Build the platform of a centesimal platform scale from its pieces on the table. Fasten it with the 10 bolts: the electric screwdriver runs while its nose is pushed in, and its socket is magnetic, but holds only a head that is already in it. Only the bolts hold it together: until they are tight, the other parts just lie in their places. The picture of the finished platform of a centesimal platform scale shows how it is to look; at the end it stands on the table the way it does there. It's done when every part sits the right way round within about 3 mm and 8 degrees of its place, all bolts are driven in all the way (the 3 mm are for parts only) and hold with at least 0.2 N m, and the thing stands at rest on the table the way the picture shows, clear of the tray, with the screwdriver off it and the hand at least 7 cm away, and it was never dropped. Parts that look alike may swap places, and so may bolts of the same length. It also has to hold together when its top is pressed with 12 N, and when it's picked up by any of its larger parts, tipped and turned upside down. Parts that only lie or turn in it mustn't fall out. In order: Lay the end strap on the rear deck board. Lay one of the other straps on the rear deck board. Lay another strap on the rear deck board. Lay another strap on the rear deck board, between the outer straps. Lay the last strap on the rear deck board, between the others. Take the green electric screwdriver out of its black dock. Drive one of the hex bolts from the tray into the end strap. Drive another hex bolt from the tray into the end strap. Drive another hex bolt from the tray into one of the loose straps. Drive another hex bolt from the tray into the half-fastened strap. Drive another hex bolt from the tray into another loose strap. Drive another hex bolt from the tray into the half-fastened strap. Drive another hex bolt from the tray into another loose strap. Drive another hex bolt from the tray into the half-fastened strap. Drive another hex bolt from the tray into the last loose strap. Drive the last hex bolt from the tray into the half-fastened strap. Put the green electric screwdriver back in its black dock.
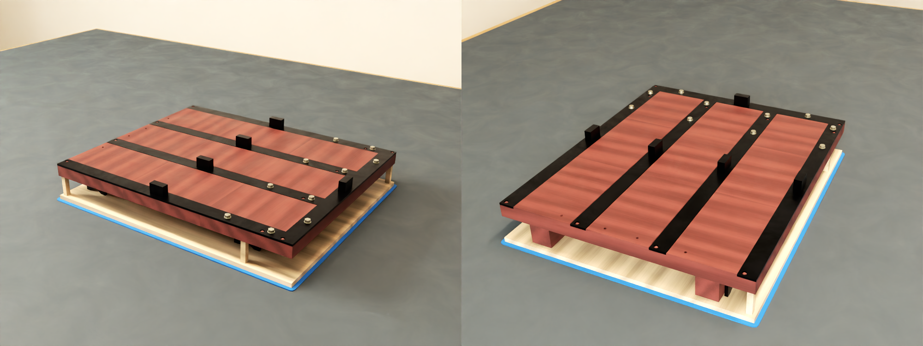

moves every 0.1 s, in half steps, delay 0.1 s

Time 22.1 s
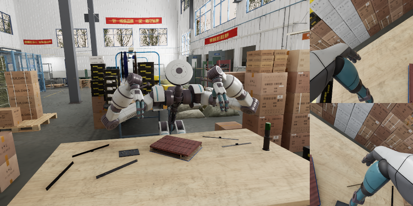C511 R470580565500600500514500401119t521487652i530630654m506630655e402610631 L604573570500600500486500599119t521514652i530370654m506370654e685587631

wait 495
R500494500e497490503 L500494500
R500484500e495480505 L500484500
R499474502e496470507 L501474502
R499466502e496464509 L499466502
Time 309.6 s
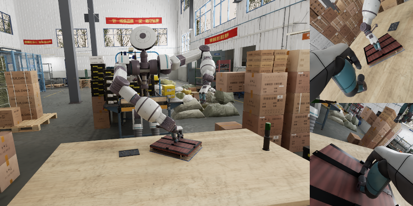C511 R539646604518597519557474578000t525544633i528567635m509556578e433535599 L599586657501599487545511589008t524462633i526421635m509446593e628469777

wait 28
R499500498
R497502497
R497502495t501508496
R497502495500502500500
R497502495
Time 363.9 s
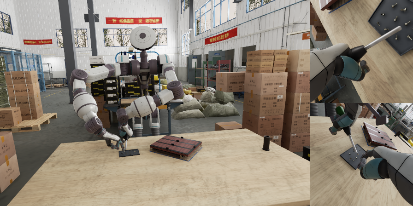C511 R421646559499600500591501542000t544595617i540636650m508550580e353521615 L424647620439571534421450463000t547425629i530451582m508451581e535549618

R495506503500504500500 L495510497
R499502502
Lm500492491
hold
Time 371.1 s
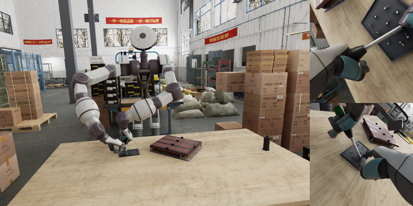C511 R425656562500600501592499539000t544595617i540636650m508550580e355528616 L424652616438571534422451460000t547425629i529451582m508451581e533552620

R500500500 L501496496
R499494498 L501496498
R497486497i501500500e497482497 L502492499
R492476494 L501488502
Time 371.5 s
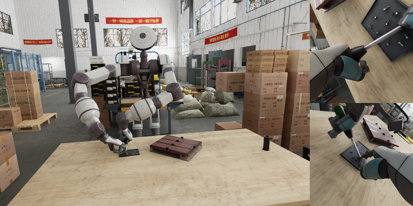C511 R425655562500600501592500539000t544595617i540637650m508550580e355527616 L424652616438571534422451460000t547425629i529451582m508451581e533552620

R488472493 L501486504
R481472492i499500500 L500484506
R481478497 L500486508
R481484499 L498490507
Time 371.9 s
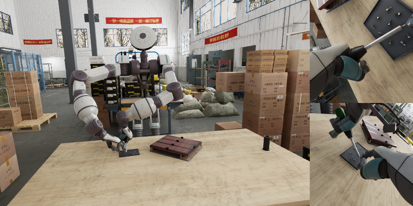C511 R422649560499600500592501539000t544595617i540637650m508550580e353523616 L424649617438571534422451460000t547425629i529451582m508451581e534551619

R487492499 L499494504
hold
R500500500
hold
R500498500
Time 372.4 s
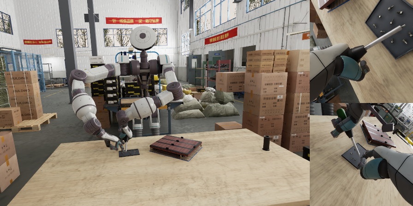C511 R420648560499600500592500540000t544595617i540637650m508550580e351522617 L424648617438571534422451460000t547425629i529451582m508451581e534551619

hold
hold
hold
hold
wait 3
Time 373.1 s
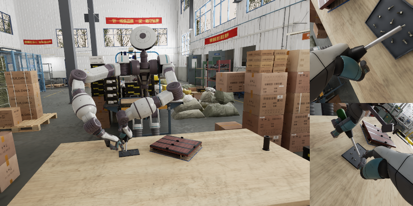C511 R420648560499600500592500540000t544595617i540637650m508550580e351522617 L424648617438571534422451460000t547425629i529451582m508451581e534551619

hold
Lm500492492
hold
hold
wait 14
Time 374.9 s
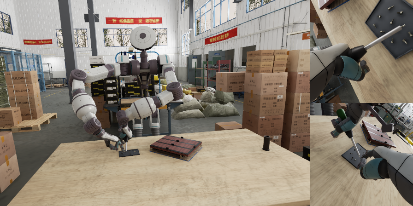C511 R420648560499600500592500540000t544595617i540637650m508550580e351522617 L424648617438571534422451460000t547425629i529451582m508451581e534551619

L500498500
L499484498499498498500
R499498498 L497468497502496499500
R499498498 L499444490508488500500
L504428484515478502500
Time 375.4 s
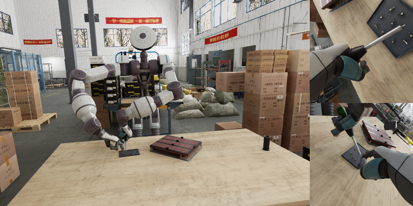C511 R420648560499600500592500540000t544595617i540637650m508550580e351522617 L424646617438571534423452459000t547425629i529451582m508451581e535549618

R502498499 L529420478518470504500
R501494498 L558424477520466507500
R503490495 L579434477521466509500
R505486495 L590444479521468509500
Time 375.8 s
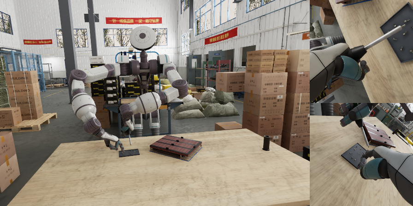C511 R420647560499600500592500540000t544595617i540637650m508550580e351521617 L429629613429565528435456439000t547425629i529451582m508451581e548546619

R504484493 L595452477519472510500
R502484491 L599456476517472510500m500492491e613490545
R502484491 L604460477515472511500
R504480491 L606464479513474509500
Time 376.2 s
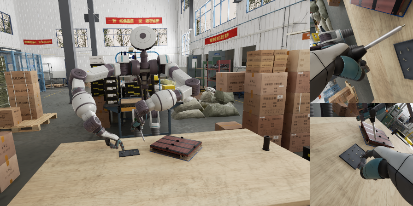C511 R421644558499600500592501540000t544595617i540637650m508550580e351520617 L448618608420556519454461420000t547425629i529451582m508451581e572545627

R503482489 L608468478513474509500i502490491
R501484487 L607468476513474511500
R501484487 L609470474511474512500e589492566
R503484489499500498500 L611476475509474510500
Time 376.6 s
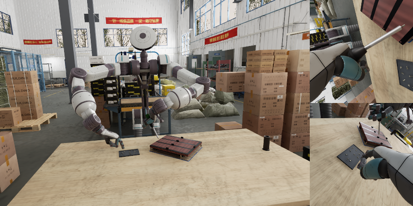C511 R421641556499600500592500540000t544595617i540637650m508550580e352518616 L467611603414550508471466411000t547425629i530451582m508451581e594543640

R503484489 L613478475509474510500t499496498m500491492
R503484487 L615478474509472510500
R503488487 L617482474509472510500e564488572
R503492489 L620488475507472511500t499496497i501491490
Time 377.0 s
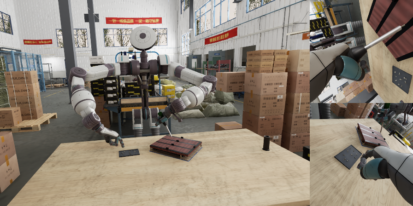C511 R422637553500600500592500540000t544595617i540637650m508550580e352517616 L494605596410542492495471404000t547424629i530451582m508451581e611542655

R503494489 L620490475505472513500
R505494486 L620492477505472513500e547490568
R503496487 L622496476505470511500
R503494487 L620502477505470511500
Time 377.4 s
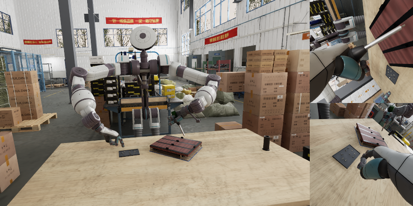C511 R422635551500600500592500540000t544595617i540637650m508550580e354517614 L519603590409534475518477404000t547424628i530451582m508451581e623540671

R504498491 L610516479505470511500
R503498489 L598524479503468512500
R501500489 L568532482503472510500
R502500493 L538538486502480508500e502514516
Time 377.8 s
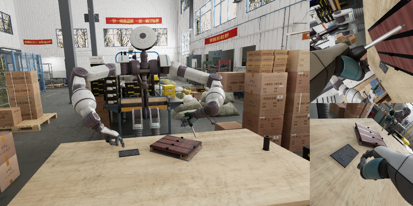C511 R423634548500600500592500540000t544595617i540637650m508550580e355517613 L543605584414527456540482410000t547424628i530451582m508451581e628540683

L512534491501488504500
R499500498 L503522497
L500510500
hold
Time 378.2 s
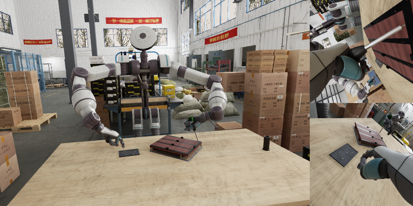C511 R423634547500600500592500540000t544595617i540637650m508550580e356518613 L548612582418524448550485414000t547424628i530451582m508451581e628543685

hold
hold
hold
hold
hold
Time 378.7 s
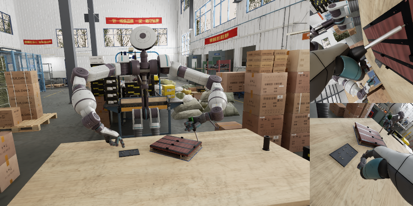C511 R424635547500600500592500540000t544595617i540637650m508550580e356518613 L548612582418524448550485415000t547424628i530451582m508451581e628543685

hold
hold
hold
Li501491489
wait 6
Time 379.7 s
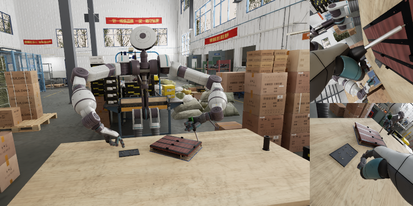C511 R423634547500600500592500540000t544595617i540637650m508550580e356518613 L548612582418524448550485415000t547424628i529451582m508451581e628543685

hold
hold
hold
hold
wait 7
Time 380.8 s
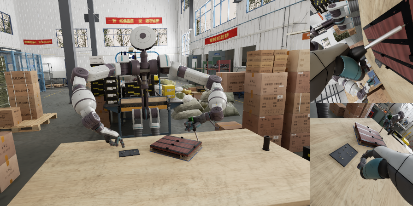C511 R423634547500600500592500540000t544595617i540637650m508550580e356518613 L548612582418524448550485415000t547424628i529451582m508451581e628543685

hold
hold
hold
hold
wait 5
